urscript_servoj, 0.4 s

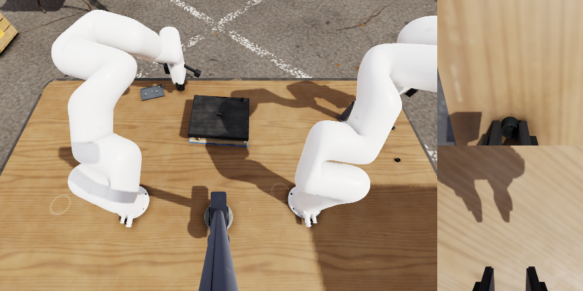R joints -11 38 -40 97 29 56 -96, 484 -734 88, 0 0 -100, 57 -82 0, 30. L joints 23 38 -10 98 9 45 -87, 633 189 28, 0 0 -100, -100 8 0, 15. Head 0 63. Camera -97 0 788, 45 0 -89, 0 -100 0
servoj([-0.1856, 0.6674, -0.7023, 1.6957, 0.5103, 0.9688, -1.6811]) # right
rq_move(170) # right
servoj([0.4002, 0.6664, -0.1828, 1.7140, 0.1614, 0.7769, -1.5182]) # left
rq_move(211) # left
set_head([-0.0009, 1.1001])

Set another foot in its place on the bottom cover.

servoj([-0.2928, 0.6591, -0.7482, 1.7527, 0.5424, 0.9482, -1.8106]) # right
rq_move(255) # left
set_head([-0.0033, 1.1001])
